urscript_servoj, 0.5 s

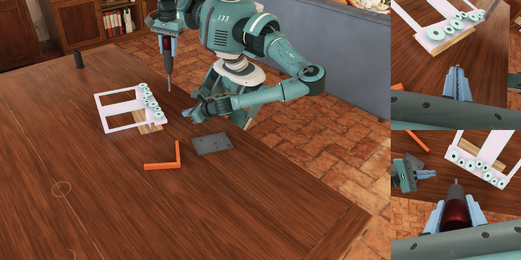R joints 129 1 -104 77 -49 88 48, 409 63 1084, 0 0 -100, 39 -92 0, 38. L joints 81 72 -105 115 -44 34 -65, 404 163 853, 14 -82 -55, -95 -27 15, 2. Torso joints 324. Base. Camera 1015 897 1554, -52 -57 -64, -75 66 2
servoj([2.2498, 0.0164, -1.8169, 1.3468, -0.8612, 1.5340, 0.8291]) # right
rq_move(168) # right
servoj([1.4109, 1.2567, -1.8332, 1.9996, -0.7722, 0.5898, -1.1369]) # left
rq_move(251) # left
set_torso([0.324])
set_base([0.000, 0.000, 0.0000])

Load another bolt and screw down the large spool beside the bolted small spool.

servoj([2.2449, 0.0184, -1.8201, 1.3592, -0.8672, 1.5221, 0.8358]) # right
rq_move(191) # right
servoj([1.0223, 1.1392, -1.5296, 1.9704, -0.3099, 0.4925, -1.8067]) # left
rq_move(255) # left
set_base([0.000, 0.000, 0.0001])
